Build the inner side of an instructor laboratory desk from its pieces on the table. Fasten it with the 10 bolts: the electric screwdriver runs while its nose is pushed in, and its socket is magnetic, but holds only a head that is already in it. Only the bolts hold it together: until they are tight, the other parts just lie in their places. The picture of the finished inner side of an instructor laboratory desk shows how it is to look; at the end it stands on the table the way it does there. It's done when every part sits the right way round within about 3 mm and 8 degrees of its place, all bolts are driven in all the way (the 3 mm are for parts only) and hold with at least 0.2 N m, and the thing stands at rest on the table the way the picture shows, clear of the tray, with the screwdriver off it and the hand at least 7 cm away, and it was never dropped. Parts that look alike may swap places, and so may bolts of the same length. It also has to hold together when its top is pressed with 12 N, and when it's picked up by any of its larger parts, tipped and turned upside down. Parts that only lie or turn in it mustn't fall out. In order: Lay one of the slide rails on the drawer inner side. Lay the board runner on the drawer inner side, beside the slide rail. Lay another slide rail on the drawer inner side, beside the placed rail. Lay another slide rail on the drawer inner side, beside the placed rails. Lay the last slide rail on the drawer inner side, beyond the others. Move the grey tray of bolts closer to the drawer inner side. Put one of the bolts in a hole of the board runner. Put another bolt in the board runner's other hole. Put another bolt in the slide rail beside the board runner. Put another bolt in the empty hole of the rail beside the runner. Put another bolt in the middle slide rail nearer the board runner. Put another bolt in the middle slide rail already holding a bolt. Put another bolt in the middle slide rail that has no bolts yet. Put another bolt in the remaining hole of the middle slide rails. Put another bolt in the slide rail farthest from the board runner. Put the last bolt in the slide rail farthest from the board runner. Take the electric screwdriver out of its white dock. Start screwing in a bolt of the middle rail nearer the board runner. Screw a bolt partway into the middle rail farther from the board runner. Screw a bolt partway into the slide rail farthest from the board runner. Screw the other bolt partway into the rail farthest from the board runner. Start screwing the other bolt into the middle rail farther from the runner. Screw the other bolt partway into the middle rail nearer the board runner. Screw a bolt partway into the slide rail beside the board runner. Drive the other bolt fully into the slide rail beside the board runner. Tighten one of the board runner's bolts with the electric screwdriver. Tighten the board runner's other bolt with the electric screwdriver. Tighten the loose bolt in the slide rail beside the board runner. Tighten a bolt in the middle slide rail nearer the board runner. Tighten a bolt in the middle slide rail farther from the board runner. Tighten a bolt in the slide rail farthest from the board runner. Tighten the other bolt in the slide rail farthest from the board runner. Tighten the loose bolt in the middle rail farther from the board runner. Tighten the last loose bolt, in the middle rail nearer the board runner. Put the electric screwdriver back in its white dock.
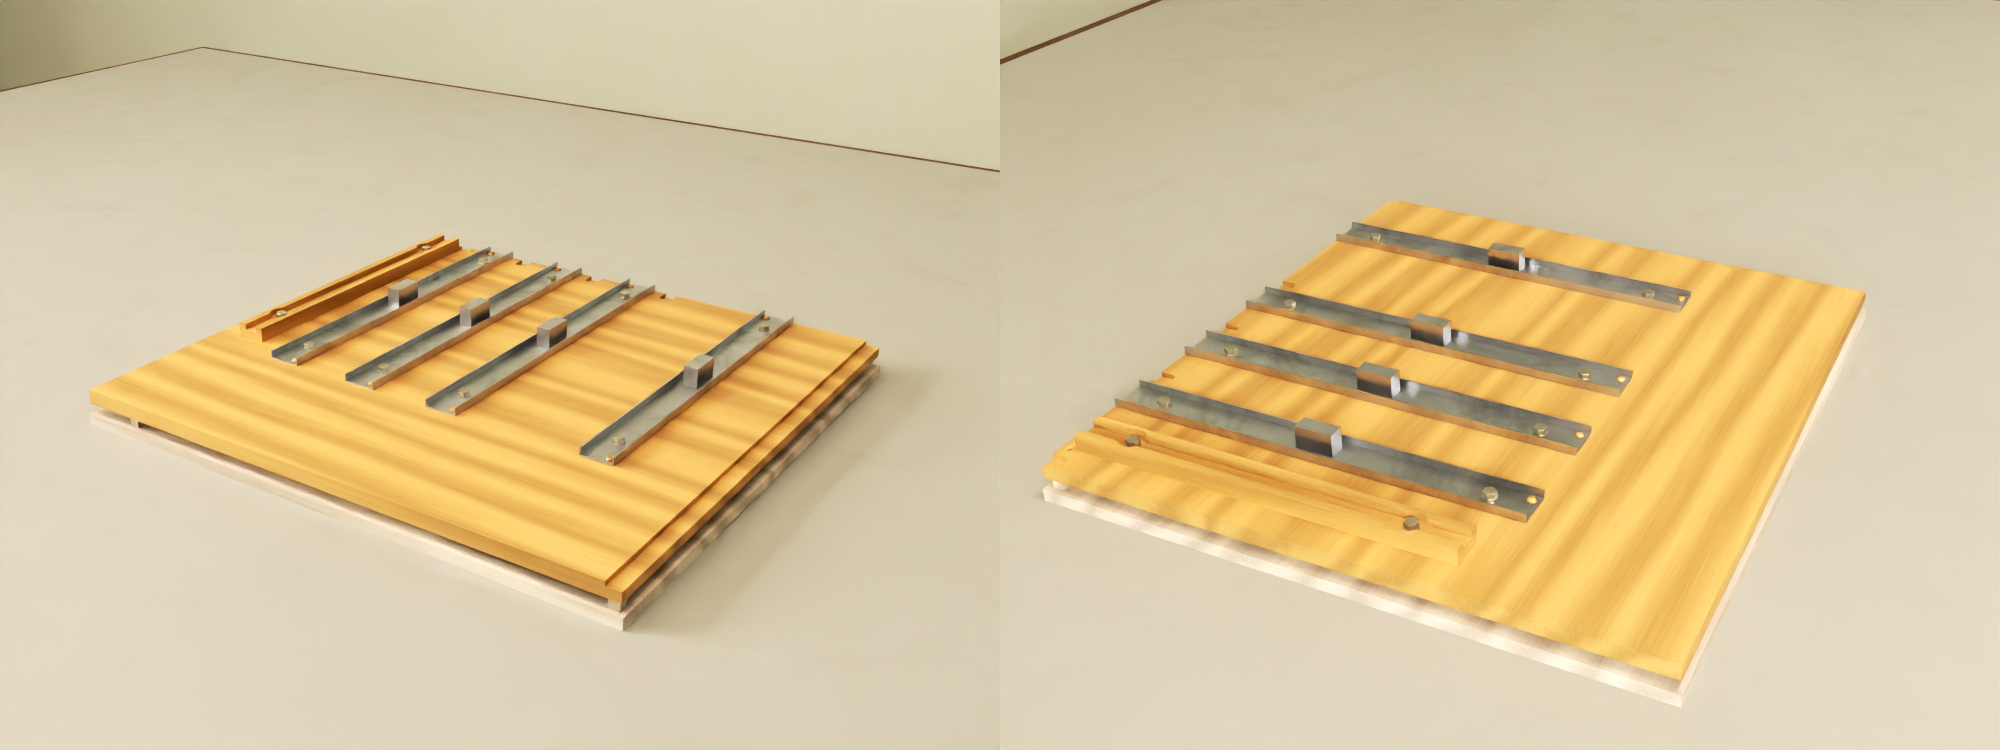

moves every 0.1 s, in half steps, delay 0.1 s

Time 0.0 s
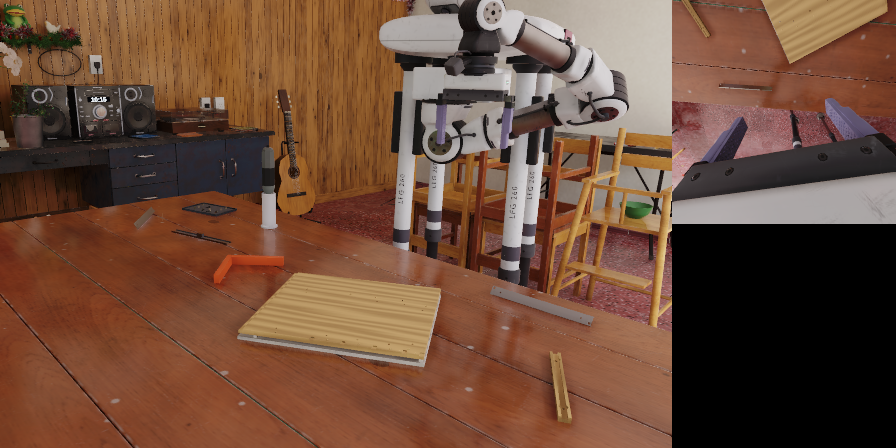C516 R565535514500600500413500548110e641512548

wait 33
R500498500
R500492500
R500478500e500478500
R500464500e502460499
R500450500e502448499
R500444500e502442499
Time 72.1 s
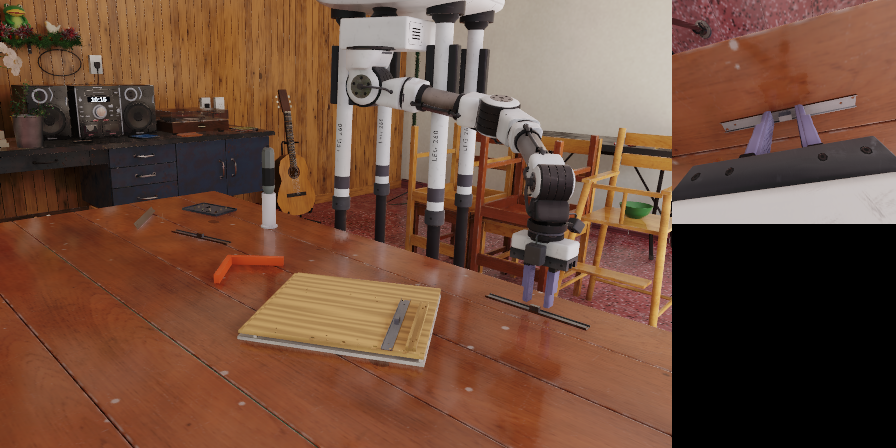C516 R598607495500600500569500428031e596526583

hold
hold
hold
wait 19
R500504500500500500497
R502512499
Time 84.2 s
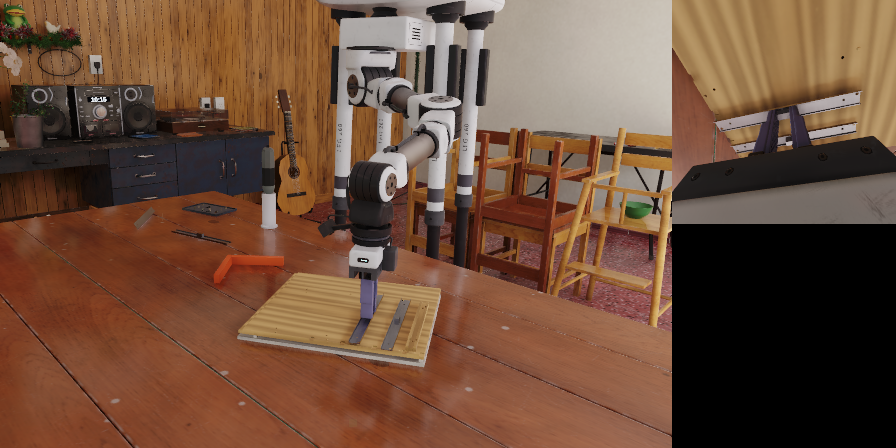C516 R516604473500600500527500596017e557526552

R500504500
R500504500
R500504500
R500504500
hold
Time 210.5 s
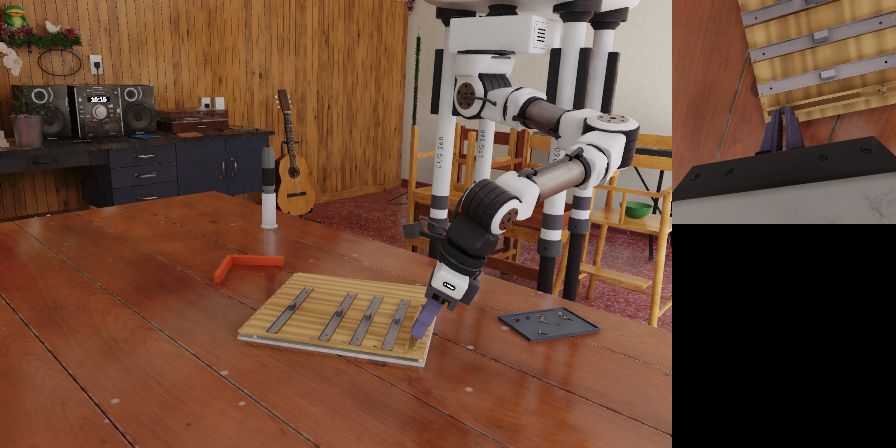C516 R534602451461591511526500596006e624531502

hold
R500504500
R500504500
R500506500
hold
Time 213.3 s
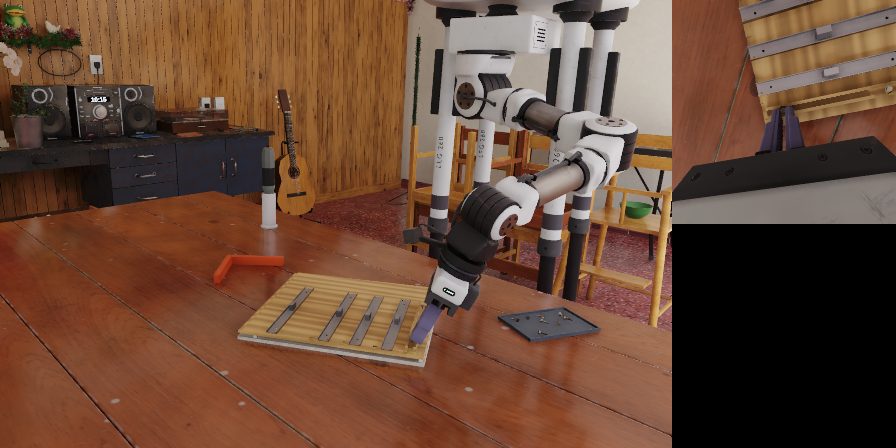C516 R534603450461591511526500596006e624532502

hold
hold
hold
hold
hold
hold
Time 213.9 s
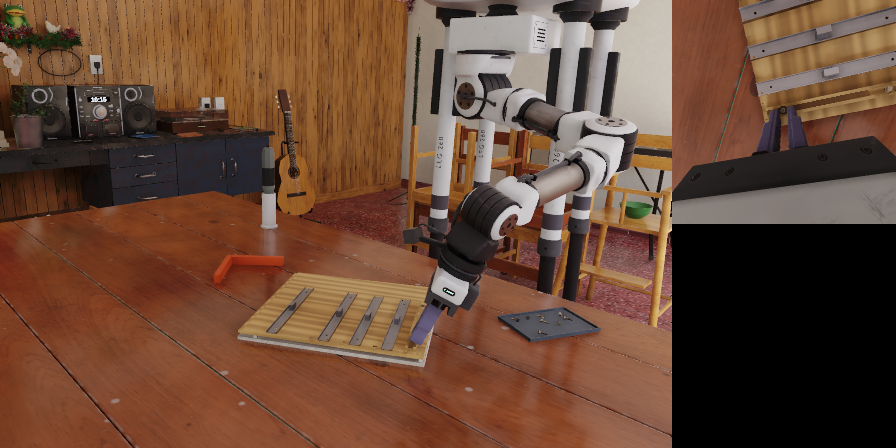C516 R534603450461591511526500596011e624532502

hold
hold
hold
hold
hold
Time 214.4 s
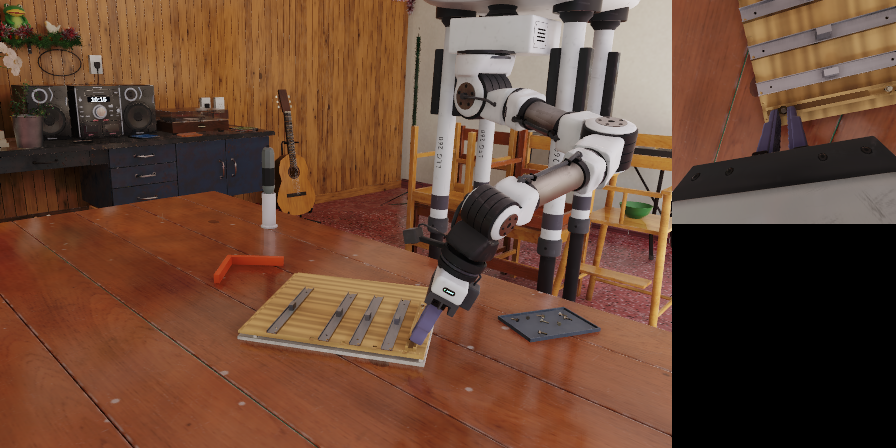C516 R534603450461591511526500596011e624532502

hold
hold
hold
hold
hold
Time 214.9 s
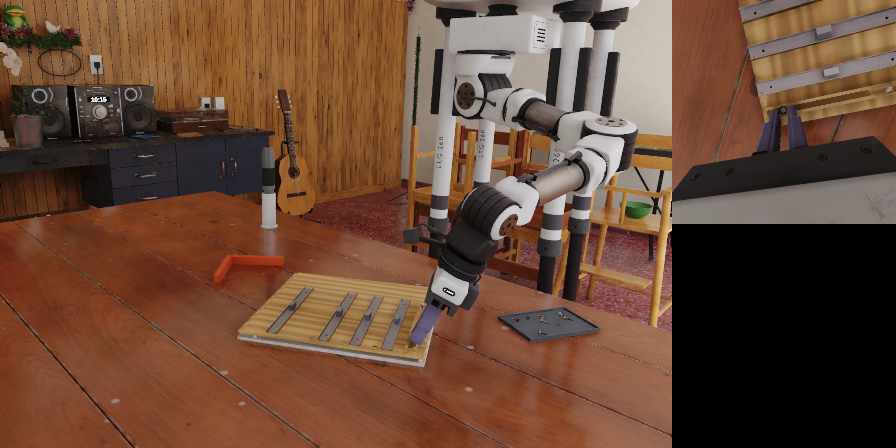C516 R534603450461591511526500596011e624532502

hold
hold
hold
hold
hold
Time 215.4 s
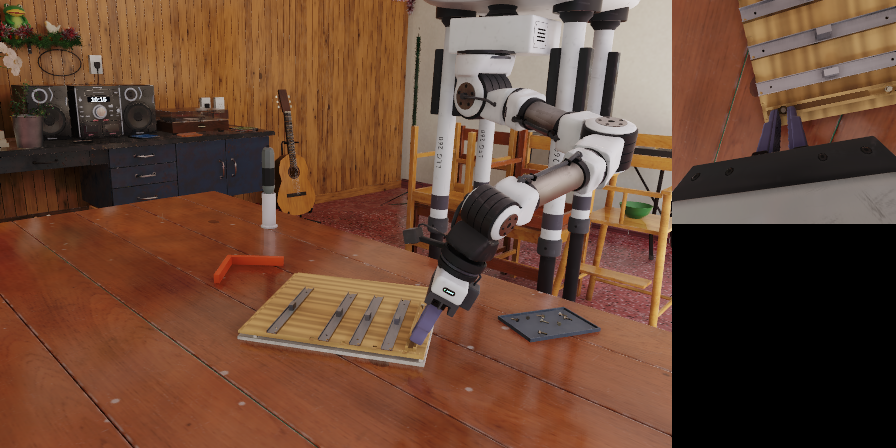C516 R534603450461591511526500596011e624532502

hold
hold
hold
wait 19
R503486503499500498500
R508466505498502494500e507468497
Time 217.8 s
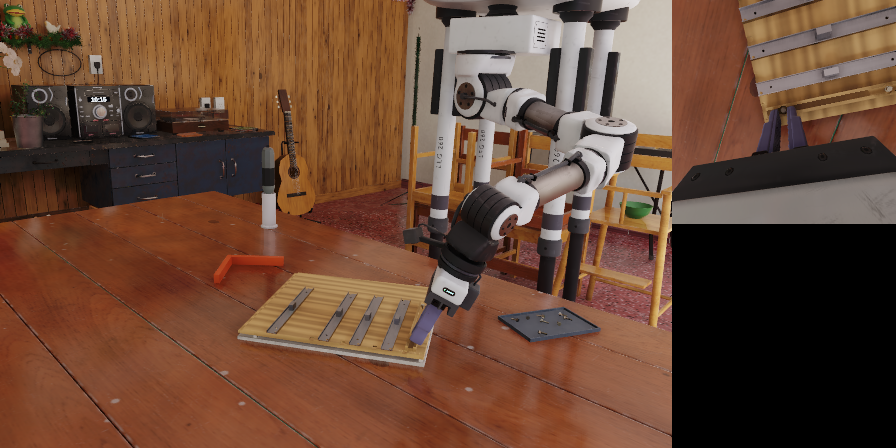C516 R534603450461592511526500596011e624531502

R531458520493504477500
R558466540488504457500
R579478555485504444500e510404498
R590490562482506436500
R592496561481508434500e483410496
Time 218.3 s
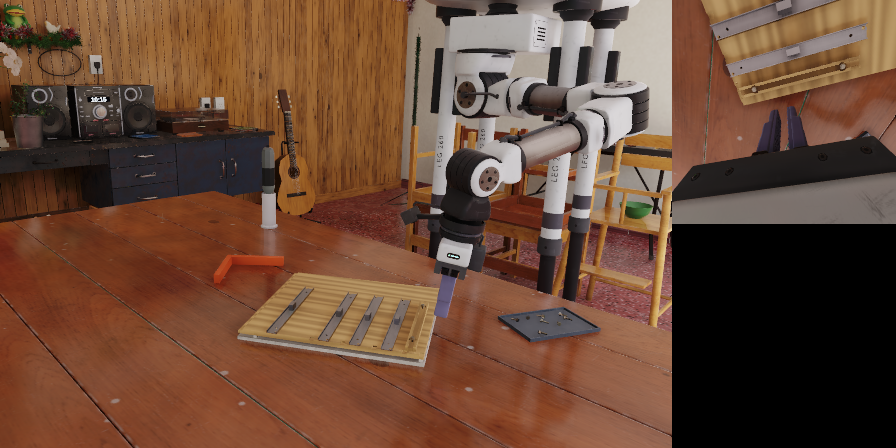C516 R549595461498600500530501595011e627511502

R592498561481508434500
R592494561481506432500
R592492561479506433500e450446487
R589496560477506434500
R586498557478506436500
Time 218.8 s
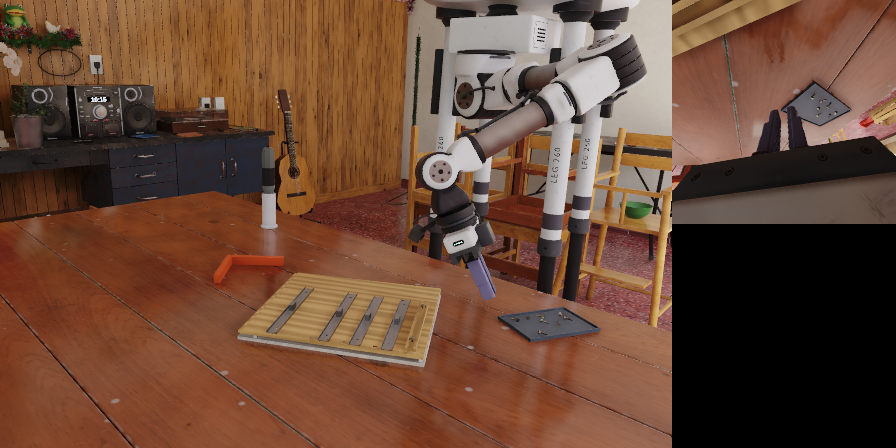C516 R573594476552583479537501593011e617495500

R573508551480506443500
R559520542483504455500
R539530528489502470500
R518536514
R506528504498500494500
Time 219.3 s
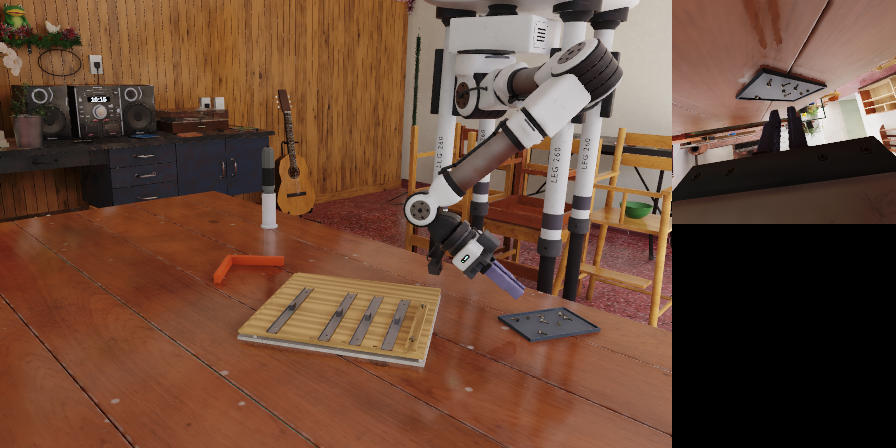C516 R586598484575558467540500592011e608500496

hold
hold
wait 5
R500502500
Re494496500
hold
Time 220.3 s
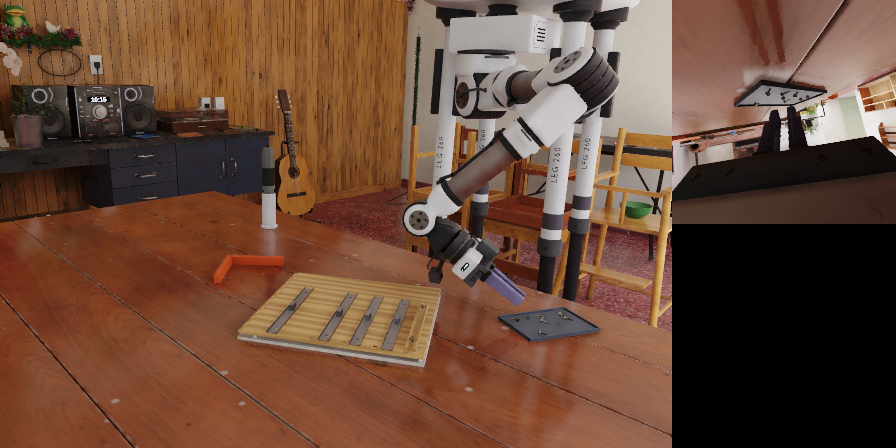C516 R587601485575557467540500592011e606504495

hold
R500498500
hold
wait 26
R506502498
R519506493
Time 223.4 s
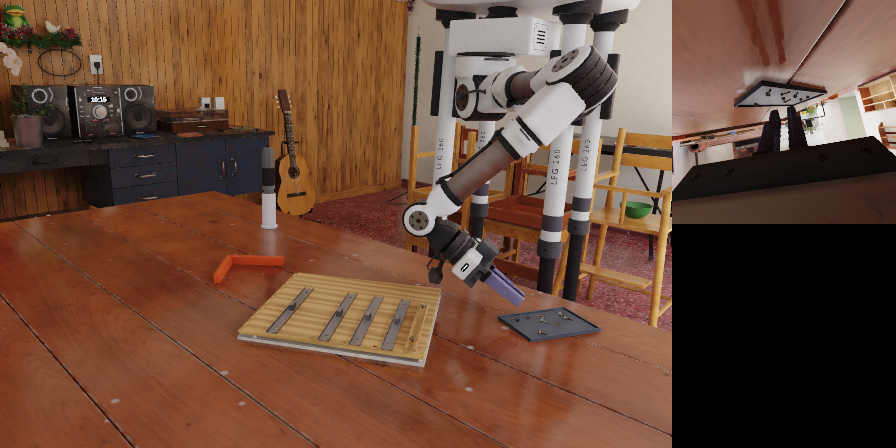C516 R587601485575557467540500592011e605503495

R529510487500502500500
R535512485
R533516485
R529520487
R522522491500502500500
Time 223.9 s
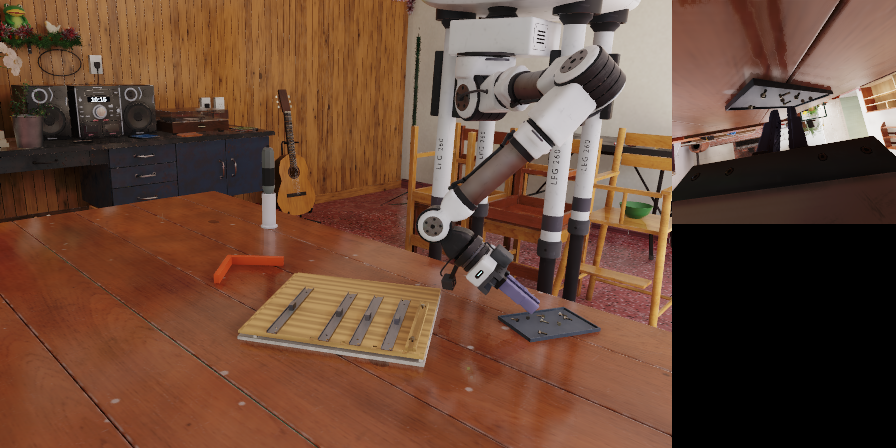C516 R593604482575557467540500591011e610503496

R513520495
R504514499
hold
R500502500
hold
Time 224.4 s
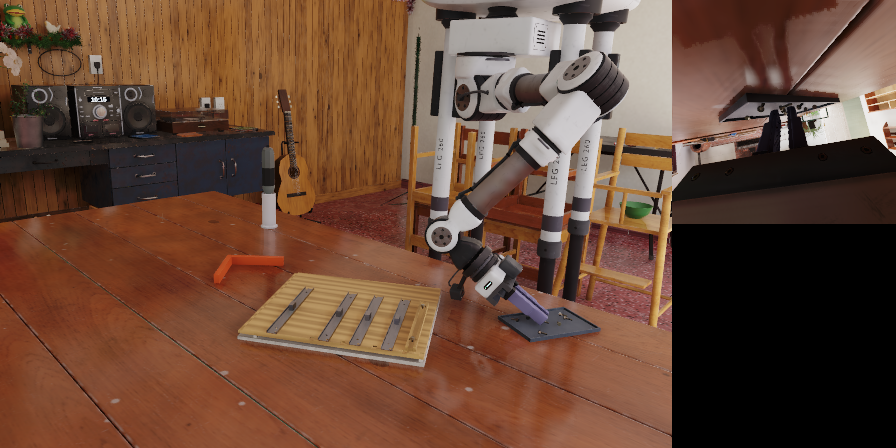C516 R597608480575557466541500591011e611506496

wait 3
R500502500501500502497
hold
hold
R498502501500500500497
hold
hold
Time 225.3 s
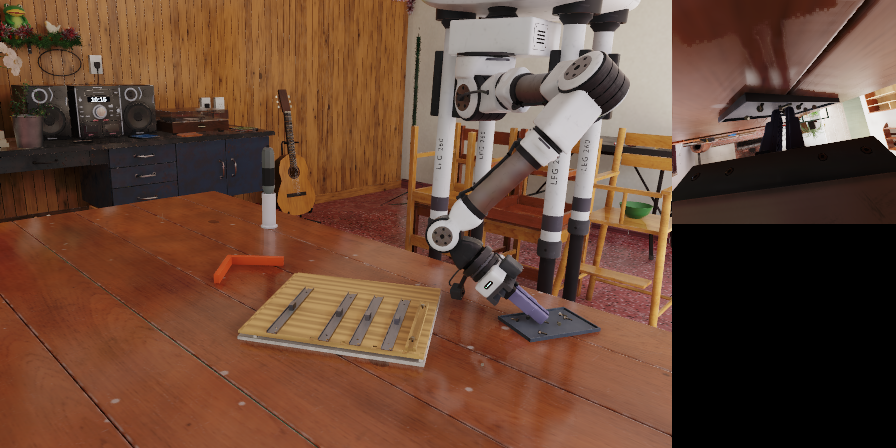C516 R597608480575557466541500591006e611506496

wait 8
R500494500
R498474501
R492452501502498506500
R471436503509498518500
R446440505515496535500e561458530
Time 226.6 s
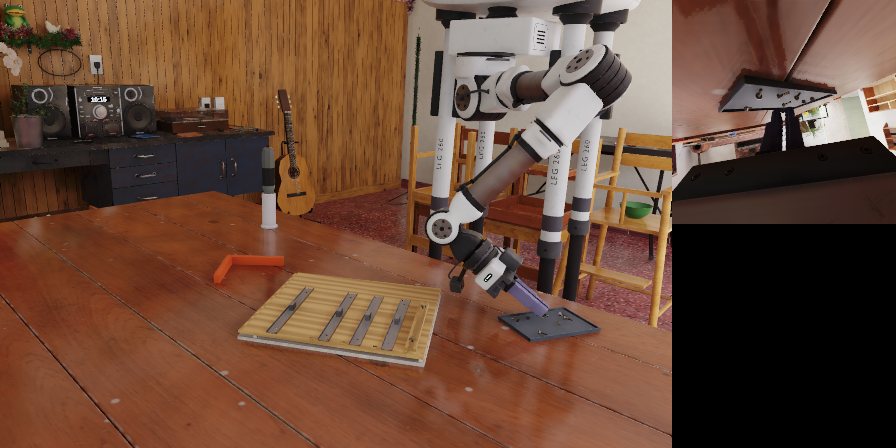C516 R595601481573560467541500591006e615498498

R420462509521494550500
R404486513523492560500
R394502513525492565500
R390508514524492568500
R388508515524492568500
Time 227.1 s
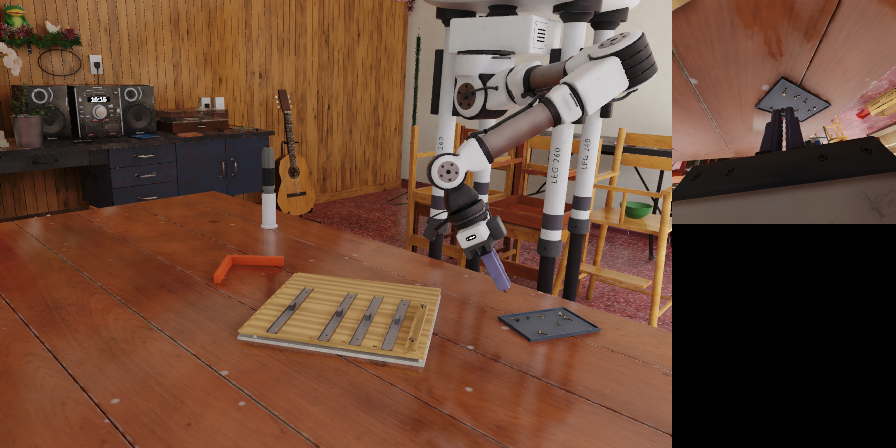C516 R572595484537592486536500593006e631499505

R388506515522492569500
R389504512521492567500e543576522
R395504510519492566500
R405508510516492558500
R422514508512494549500
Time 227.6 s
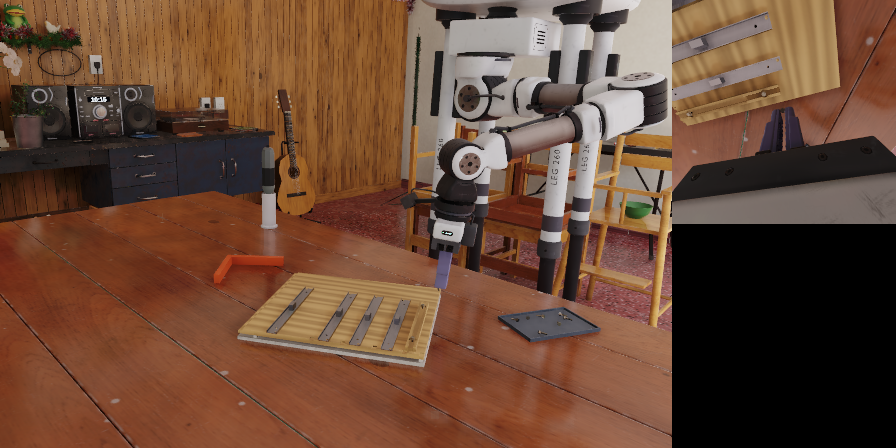C516 R545596488481598506529500596006e641519510

R449526507508496533500
R471528503505498519500e504542509
R487518501
R496508501
hold
